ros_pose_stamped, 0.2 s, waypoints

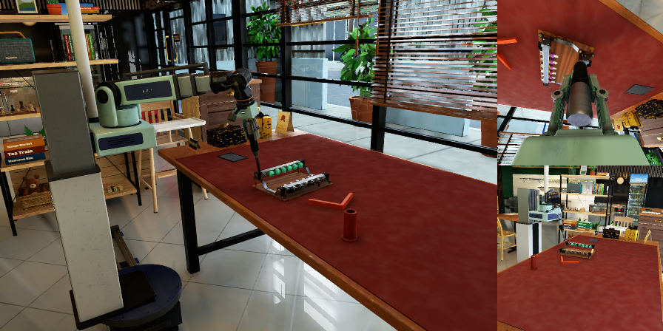R 453 -398 248, 24 10 -97, -44 90 -1, 29. Base. Camera -264 -1641 593, 46 83 -31, 87 -50 -4
pose: {position: {x: 0.4527, y: -0.3978, z: 0.2483}, orientation: {x: -0.227, y: 0.965, z: 0.023, w: 0.127}}
gripper: {position: 0.0293}
base: {forward: 0.0000, left: 0.0000, turn_left: 0.000}

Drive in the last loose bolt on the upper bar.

pose: {position: {x: 0.4538, y: -0.3999, z: 0.2393}, orientation: {x: -0.164, y: 0.977, z: 0.036, w: 0.129}}
gripper: {position: 0.0014}
base: {forward: 0.0000, left: 0.0002, turn_left: 0.000}
